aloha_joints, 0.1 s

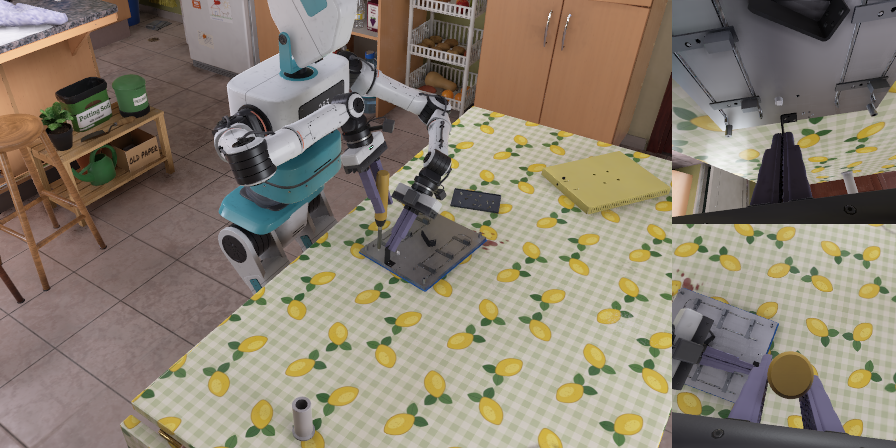R joints 115 40 -92 128 -89 87 -95, 410 -121 250, 39 2 -92, 6 -100 0, 31. L joints 58 34 -75 102 94 -55 136, 398 -45 58, -11 -71 -70, 99 -16 1, 1. Torso joints 315. Base. Camera 1045 -1211 1153, -46 65 -61, 82 57 -2
[1.009, 0.599, -1.312, 1.785, 1.632, -0.956, 2.369, 0.01, 2.007, 0.696, -1.614, 2.230, -1.560, 1.521, -1.667, 0.24, 0.315, 0.000, 0.000, 0.000]

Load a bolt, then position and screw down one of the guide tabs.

[1.008, 0.598, -1.314, 1.783, 1.627, -0.956, 2.370, 0.00, 1.960, 0.672, -1.592, 2.210, -1.578, 1.439, -1.878, 0.00, 0.316, 0.000, 0.000, 0.000]
